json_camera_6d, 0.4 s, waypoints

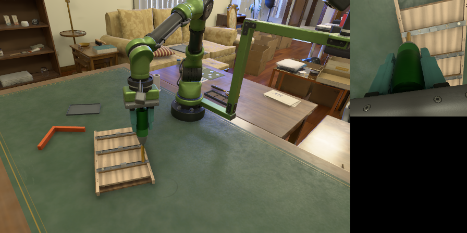R -101 27 676, -4 87 49, -95 12 -29, 38. Camera 1331, 5 -85 -53
{"arm": {"position": [-0.101, 0.027, 0.676], "rotation": [0.310, 0.478, -0.822, -0.950, 0.116, -0.291], "gripper": 0.038}}

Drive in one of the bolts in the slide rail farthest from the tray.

{"arm": {"position": [-0.101, 0.035, 0.676], "rotation": [0.308, 0.507, -0.805, -0.950, 0.122, -0.287], "gripper": 0.028}}
